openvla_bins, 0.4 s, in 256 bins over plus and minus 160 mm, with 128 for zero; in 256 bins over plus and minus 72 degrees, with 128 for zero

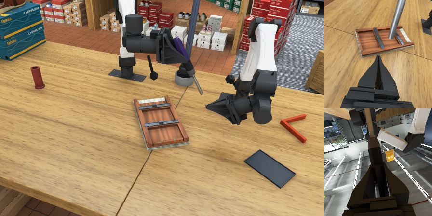R 77 -168 929, 98 9 -16, 18 -58 79, 27. L 174 -6 1007, -86 30 40, 18 -56 81, 1. Camera 725, 3 -81 -59

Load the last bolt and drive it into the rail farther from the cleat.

128 128 128 128 128 128 57 118 106 128 132 125 130 0
